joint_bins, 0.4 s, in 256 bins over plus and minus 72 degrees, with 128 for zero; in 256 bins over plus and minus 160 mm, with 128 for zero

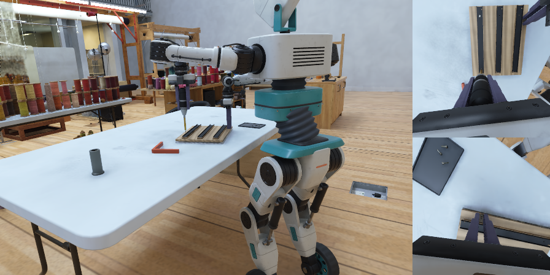R joints 74 3 -89 71 -105 86 -164, 474 35 35, 0 -1 -100, -80 60 0, 13. L joints 108 61 -106 103 -82 88 5, 452 323 183, 0 0 -100, -58 -82 0, 37. Torso joints 342. Base. Camera -877 878 409, 86 -44 -26, -47 -88 -5

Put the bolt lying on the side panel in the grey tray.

128 128 128 128 128 128 128 25 128 128 128 128 128 128 128 20 128 128 128 128
